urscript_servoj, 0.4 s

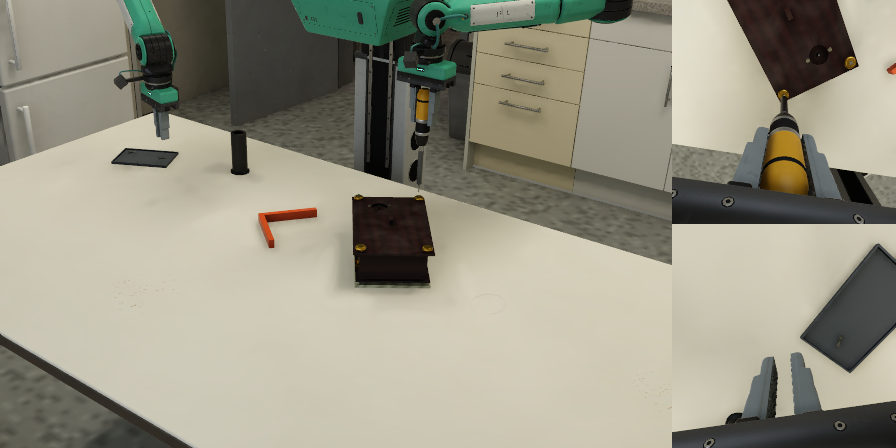R joints 92 51 -124 113 -103 59 82, 493 -269 104, 0 0 -100, -28 -96 0, 14. L joints 78 89 -84 132 86 -86 44, 385 408 265, 1 0 -100, 0 -100 0, 30. Torso joints 706. Base. Camera 1821 1258 860, -71 -53 -45, -60 80 1
servoj([1.6102, 0.8830, -2.1715, 1.9674, -1.7980, 1.0314, 1.4259]) # right
rq_move(223) # right
servoj([1.3590, 1.5458, -1.4588, 2.3122, 1.4937, -1.4949, 0.7710]) # left
rq_move(186) # left
set_torso([0.706])
set_base([0.000, 0.000, 0.0000])

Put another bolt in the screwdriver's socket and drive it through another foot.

servoj([1.4696, 1.0266, -2.1620, 1.9879, -1.9420, 0.9862, 1.7389]) # right
servoj([1.3535, 1.5445, -1.4645, 2.3100, 1.4877, -1.4872, 0.7707]) # left
rq_move(209) # left
set_torso([0.709])
